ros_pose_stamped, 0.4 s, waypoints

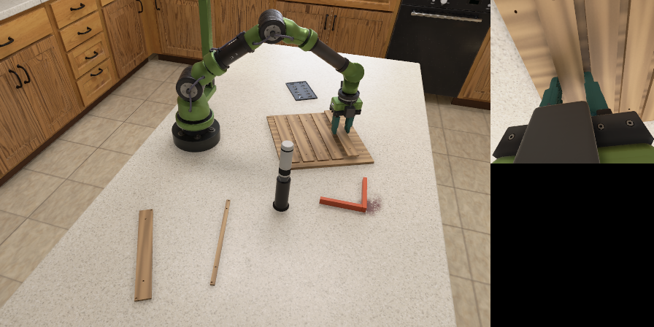R 490 163 36, 0 0 -100, -91 -41 0, 37. Camera 465 -930 772, -22 72 -66, 95 30 1
pose: {position: {x: 0.4897, y: 0.1625, z: 0.0355}, orientation: {x: -0.840, y: 0.542, z: 0.001, w: 0.001}}
gripper: {position: 0.0373}

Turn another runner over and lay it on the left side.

pose: {position: {x: 0.4889, y: 0.1636, z: 0.0325}, orientation: {x: -0.841, y: 0.541, z: 0.000, w: 0.002}}
gripper: {position: 0.0336}
